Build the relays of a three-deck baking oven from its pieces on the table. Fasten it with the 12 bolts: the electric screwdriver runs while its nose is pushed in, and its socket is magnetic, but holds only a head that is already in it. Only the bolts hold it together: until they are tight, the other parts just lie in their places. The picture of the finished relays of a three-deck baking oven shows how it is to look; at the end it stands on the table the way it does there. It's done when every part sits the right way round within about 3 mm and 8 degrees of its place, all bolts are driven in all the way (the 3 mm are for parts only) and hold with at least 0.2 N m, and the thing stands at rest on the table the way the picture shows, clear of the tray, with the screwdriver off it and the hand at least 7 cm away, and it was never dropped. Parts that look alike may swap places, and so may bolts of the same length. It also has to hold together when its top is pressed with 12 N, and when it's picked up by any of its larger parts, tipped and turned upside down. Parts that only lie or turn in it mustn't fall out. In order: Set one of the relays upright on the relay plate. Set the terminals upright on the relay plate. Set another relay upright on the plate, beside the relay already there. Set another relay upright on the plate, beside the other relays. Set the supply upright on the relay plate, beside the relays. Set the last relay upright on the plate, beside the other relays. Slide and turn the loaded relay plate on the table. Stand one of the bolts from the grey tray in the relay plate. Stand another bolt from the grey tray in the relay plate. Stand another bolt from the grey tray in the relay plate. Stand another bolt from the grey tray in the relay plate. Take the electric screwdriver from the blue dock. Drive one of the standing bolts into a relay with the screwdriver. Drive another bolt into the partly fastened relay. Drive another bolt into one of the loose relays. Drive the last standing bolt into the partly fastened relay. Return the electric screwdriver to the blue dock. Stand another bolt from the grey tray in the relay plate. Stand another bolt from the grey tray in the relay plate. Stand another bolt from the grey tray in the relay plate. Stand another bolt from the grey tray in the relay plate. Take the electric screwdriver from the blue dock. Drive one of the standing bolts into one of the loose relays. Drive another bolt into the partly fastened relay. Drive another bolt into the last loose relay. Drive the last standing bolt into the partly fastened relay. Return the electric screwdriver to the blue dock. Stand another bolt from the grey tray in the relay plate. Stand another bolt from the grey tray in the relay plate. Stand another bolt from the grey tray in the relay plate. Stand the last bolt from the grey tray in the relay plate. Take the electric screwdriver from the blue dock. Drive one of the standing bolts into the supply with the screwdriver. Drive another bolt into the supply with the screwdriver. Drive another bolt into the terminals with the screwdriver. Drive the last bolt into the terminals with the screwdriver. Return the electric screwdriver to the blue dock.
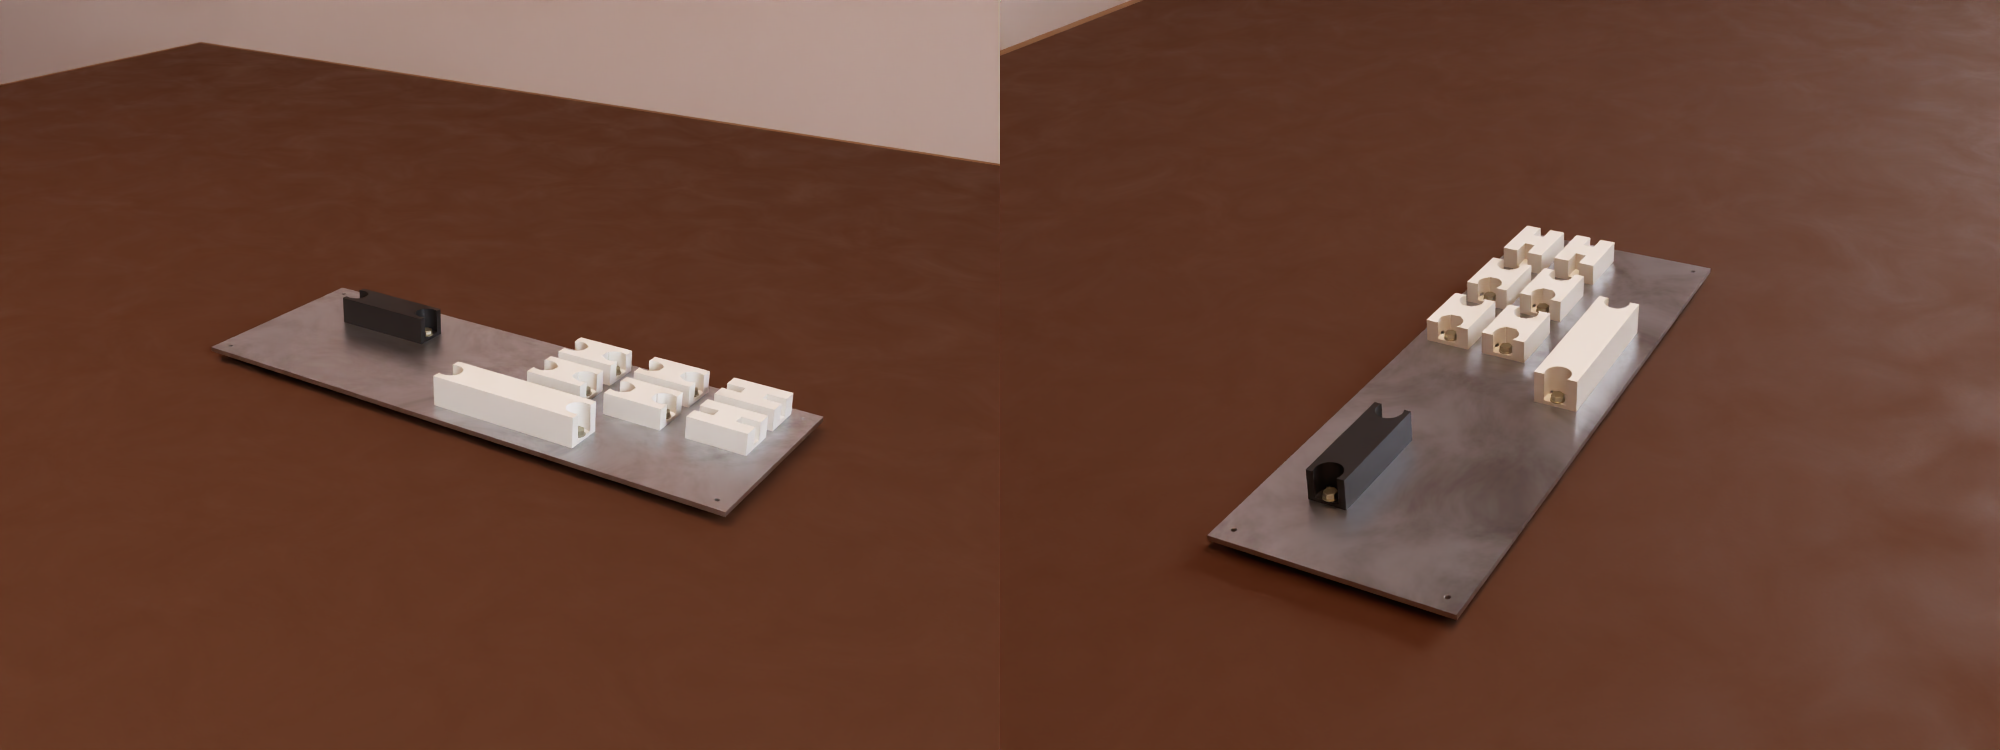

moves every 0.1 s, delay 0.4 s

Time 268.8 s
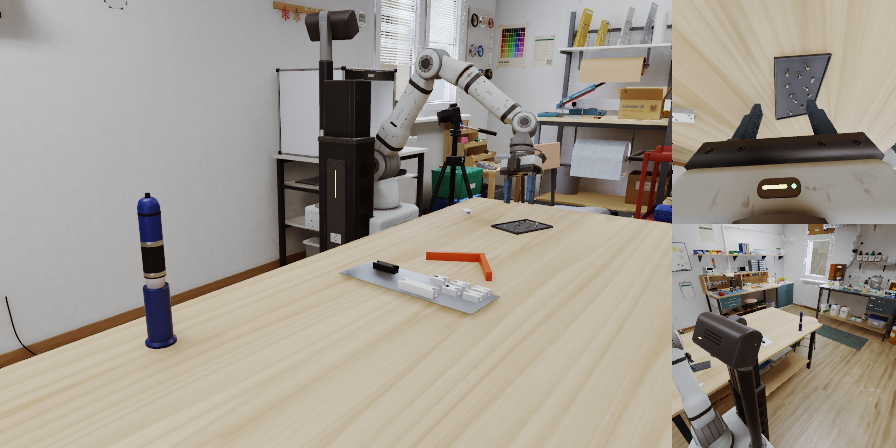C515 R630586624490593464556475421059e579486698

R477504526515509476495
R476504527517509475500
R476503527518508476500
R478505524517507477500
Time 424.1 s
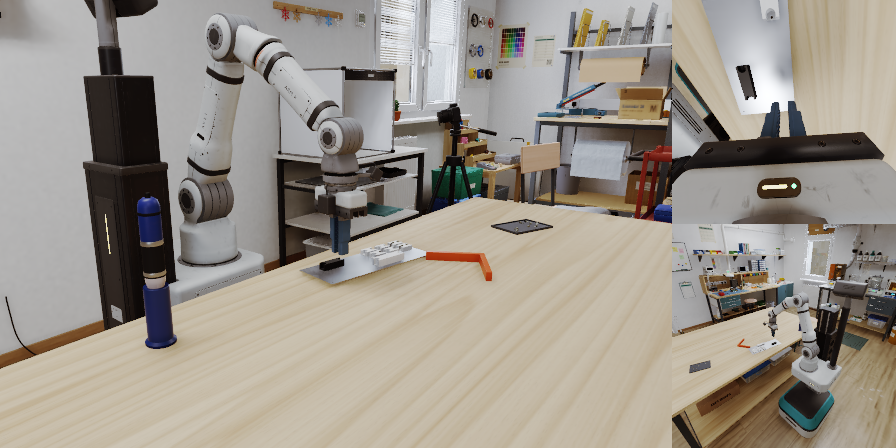C515 R497586501500600500563500422011e440478555

R501500503500499500500 B469502502
B475502503
R501500503 B482502504
B490502504
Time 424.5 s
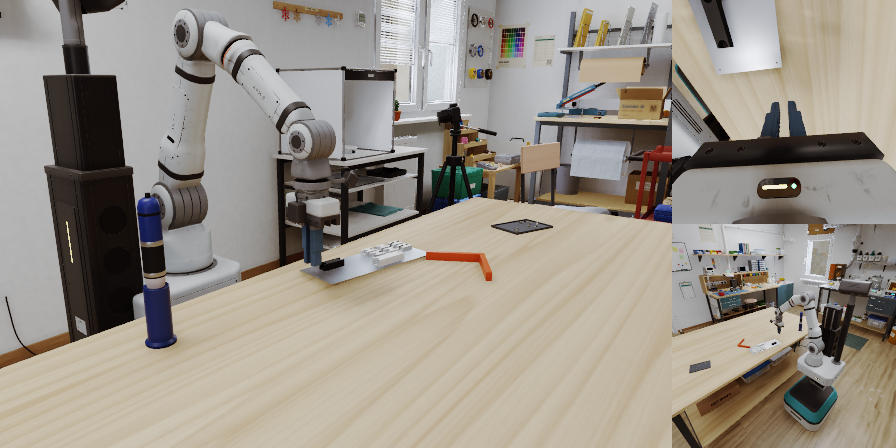C515 R484586485500600500562501422011e427478539

hold
R501499501
hold
hold
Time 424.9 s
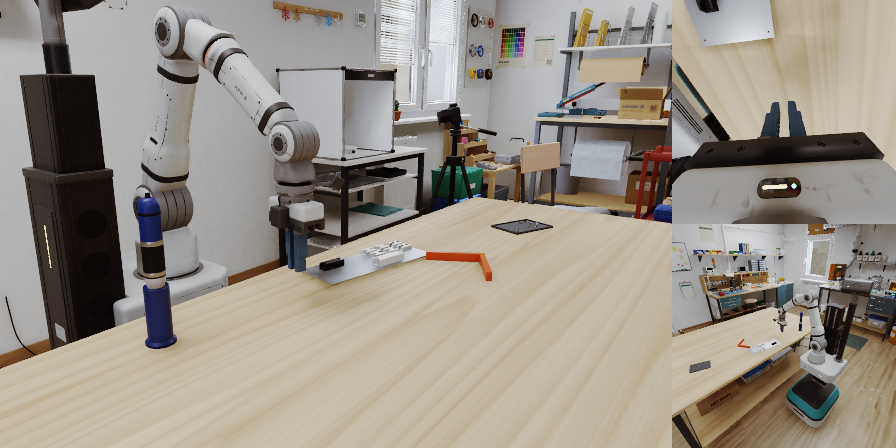C515 R478586478500600501563501422011e420478531

hold
hold
hold
hold
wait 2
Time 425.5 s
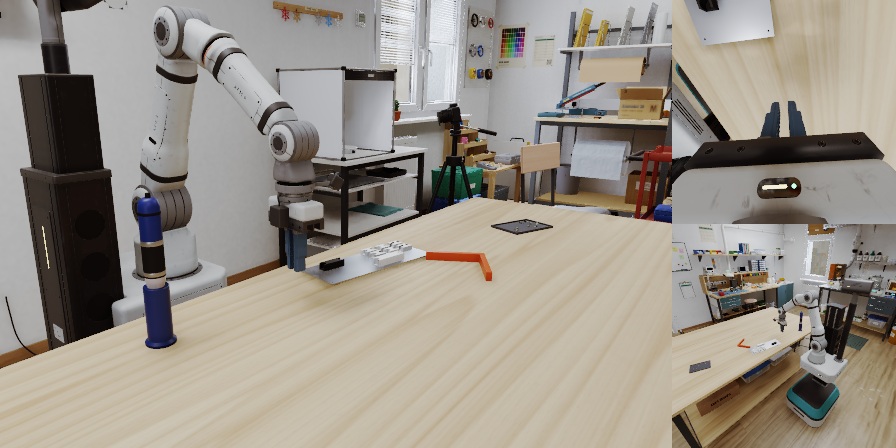C515 R479586479500600500563500422011e419478530

B500500500
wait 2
R500499500500500500506
R497495498500502500500
R494488496500506500511
R490479493500510500500
R487471490500514500508
R483463486500518500500
R479459483500521500508
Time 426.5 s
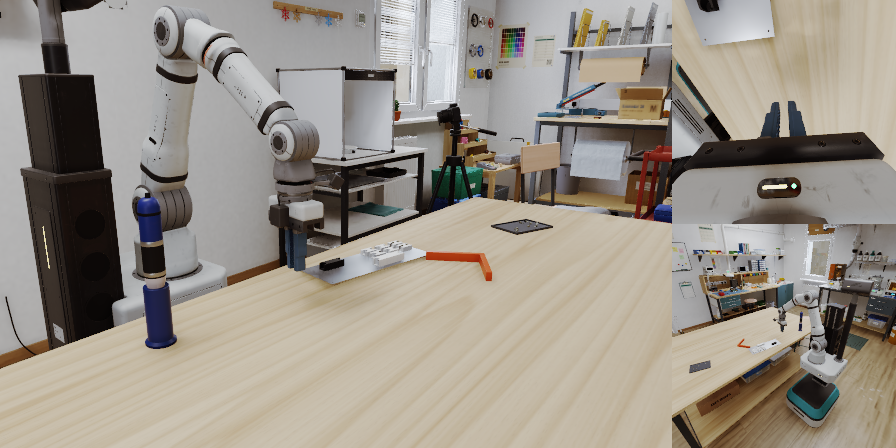C515 R478585478500600501562501422011e419478531

R477460481500523500500
R477462481500525500508
R476466480500527501500
R475469479500528501508
